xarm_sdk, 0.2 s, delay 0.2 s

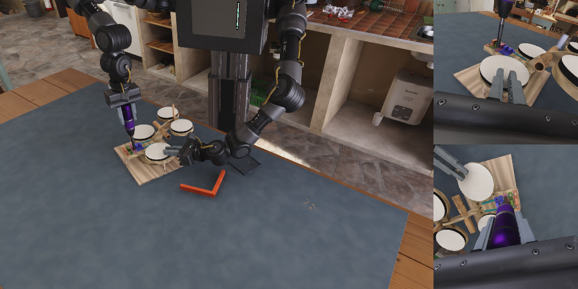R 514 -231 221, 0 0 -100, 77 -63 0, 34. L 498 -98 90, -8 -97 -22, -100 8 0, 10. Camera 1305 314 823, -76 -20 -62, -26 96 0
right.set_servo_cartesian([513.7, -230.8, 221.1, -179.9, 0.1, 50.6])
right.set_gripper_position(266)
left.set_servo_cartesian([498.0, -97.7, 90.1, -179.5, -77.2, -95.0])
left.set_gripper_position(74)

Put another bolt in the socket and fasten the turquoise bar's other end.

right.set_servo_cartesian([514.0, -231.1, 218.4, -179.9, 0.2, 50.6])
right.set_gripper_position(192)
left.set_servo_cartesian([497.6, -96.7, 87.3, -179.9, -76.7, -94.7])
left.set_gripper_position(75)
